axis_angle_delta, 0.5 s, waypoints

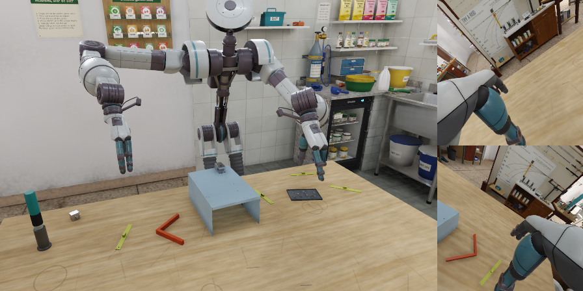R 582 -605 309, 0 0 -100, 100 0 0, 119, tips 21 -13 152, 30 130 154, 6 130 155. L 828 21 279, 0 0 -100, -100 5 0, 79, tips 22 10 153, 21 -124 154, 8 -54 93. Base. Camera 1628 -609 752, -88 31 -37, 33 94 -1

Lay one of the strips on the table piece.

right position: 0.0 0.0 0.0; rotation: -0.46 -0.22 0.86 0.1; index: 0.0 0.0 0.0; middle: 0.0 0.0 0.0
left position: -7.8 -0.9 -5.3; rotation: -0.01 0.01 -1.00 18.8; gripper: 5.1; thumb: 0.0 -1.8 0.0; index: 0.0 2.2 -0.3; middle: 0.0 0.0 0.0
base: 0.0 0.0 0.0
